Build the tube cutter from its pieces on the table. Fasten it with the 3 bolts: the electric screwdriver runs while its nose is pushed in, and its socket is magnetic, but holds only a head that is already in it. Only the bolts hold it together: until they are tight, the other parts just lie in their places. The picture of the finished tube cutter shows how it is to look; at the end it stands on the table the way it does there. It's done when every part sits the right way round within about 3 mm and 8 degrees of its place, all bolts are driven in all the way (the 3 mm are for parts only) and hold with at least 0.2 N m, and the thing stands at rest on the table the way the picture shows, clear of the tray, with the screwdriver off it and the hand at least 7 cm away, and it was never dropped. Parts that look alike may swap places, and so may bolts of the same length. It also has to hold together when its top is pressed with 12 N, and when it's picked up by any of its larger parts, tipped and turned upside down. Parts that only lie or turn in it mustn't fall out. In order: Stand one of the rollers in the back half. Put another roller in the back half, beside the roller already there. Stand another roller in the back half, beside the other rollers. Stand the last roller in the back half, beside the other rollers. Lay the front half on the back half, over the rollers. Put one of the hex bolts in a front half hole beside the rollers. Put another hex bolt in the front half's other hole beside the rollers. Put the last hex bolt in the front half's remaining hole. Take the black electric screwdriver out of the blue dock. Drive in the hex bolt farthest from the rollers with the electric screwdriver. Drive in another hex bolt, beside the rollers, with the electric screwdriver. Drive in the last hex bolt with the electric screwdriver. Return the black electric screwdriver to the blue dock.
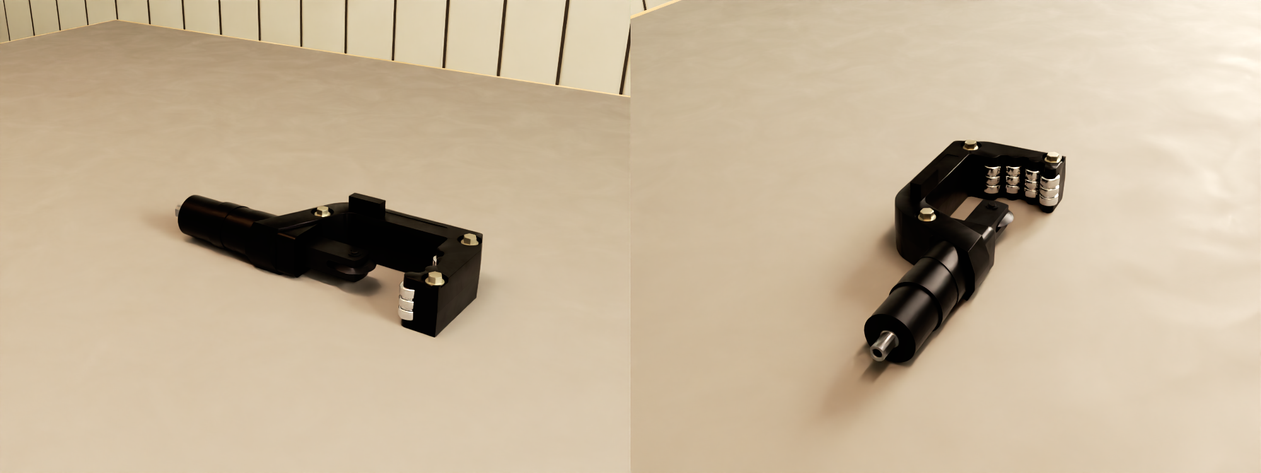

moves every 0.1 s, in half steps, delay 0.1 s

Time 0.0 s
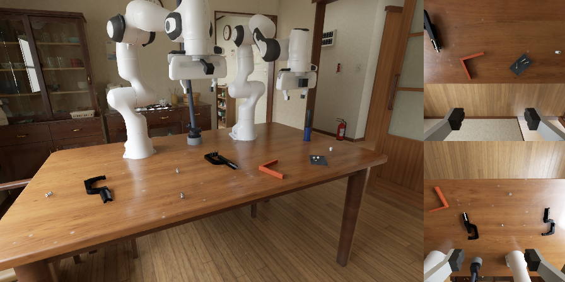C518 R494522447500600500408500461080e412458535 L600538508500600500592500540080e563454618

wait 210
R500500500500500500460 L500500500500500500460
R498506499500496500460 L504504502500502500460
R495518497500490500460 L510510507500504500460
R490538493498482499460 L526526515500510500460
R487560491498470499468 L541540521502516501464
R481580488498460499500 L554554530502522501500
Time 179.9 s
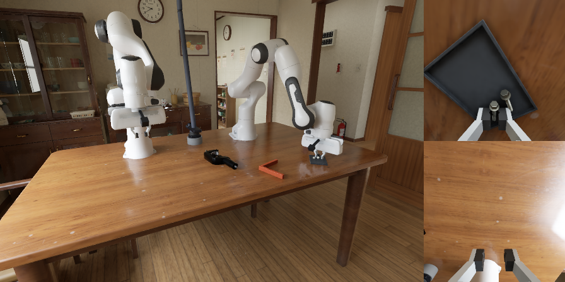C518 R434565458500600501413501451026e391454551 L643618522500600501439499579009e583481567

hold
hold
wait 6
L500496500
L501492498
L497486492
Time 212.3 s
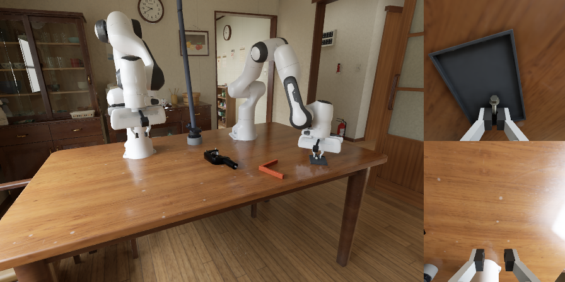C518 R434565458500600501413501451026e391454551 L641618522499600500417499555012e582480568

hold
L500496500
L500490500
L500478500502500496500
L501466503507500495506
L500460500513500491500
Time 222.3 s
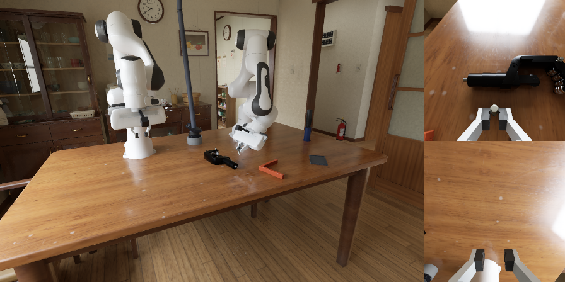C518 R434565458500600501413501451026e391454551 L533602512432562462452500588011e565466581

L411492498486512529500e489518472
L431498499490508524500
L453504499494506517500
L475506496
L490506497
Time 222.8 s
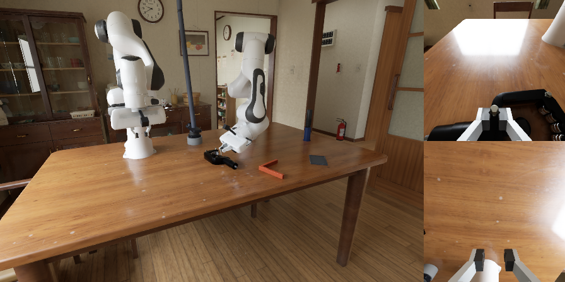C518 R434565458500600501413501451026e391454551 L513601512417542464460500592011e563471575

L498504499
hold
hold
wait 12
L500502500
L499506497
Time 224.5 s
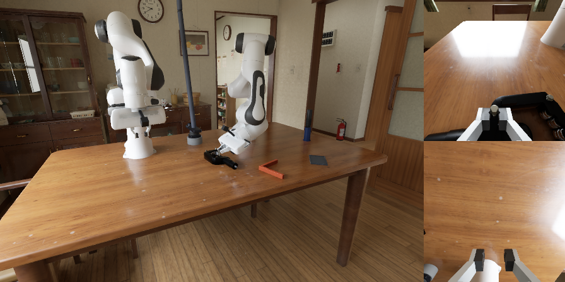C518 R434565458500600501413501451026e391454551 L511602512416541464461500592011e563472573

L499508497
L498506499
L500506500
L500506500
hold
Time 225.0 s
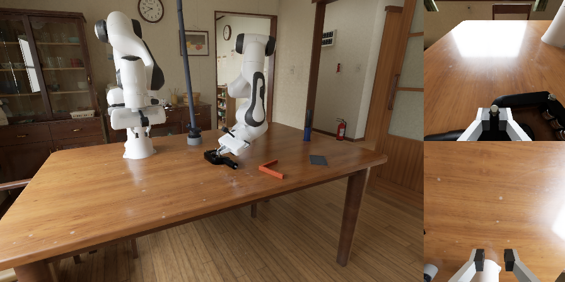C518 R434565458500600501413501451026e391454551 L511603512416541464461500592011e563473572

hold
L500502500
hold
L500502500
hold
L500502500
hold
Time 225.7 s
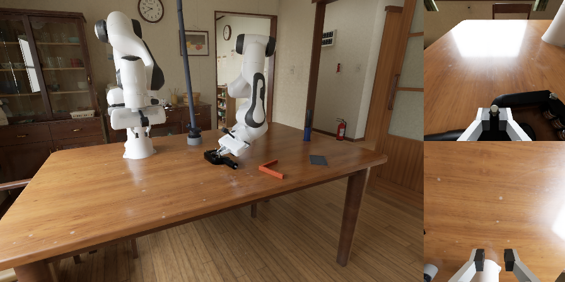C518 R434565458500600501413501451026e391454551 L511604512416541464461500592011e563474571

L501502498
hold
L502502501
hold
L499502502
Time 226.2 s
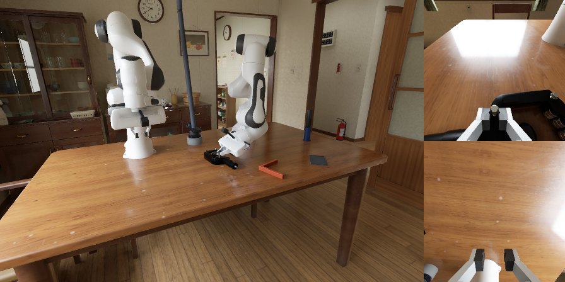C518 R434565458500600501413501451026e391454551 L511605511416541464461500592011e563474571

L498500499
hold
L501500498
hold
L502502501
L500502500
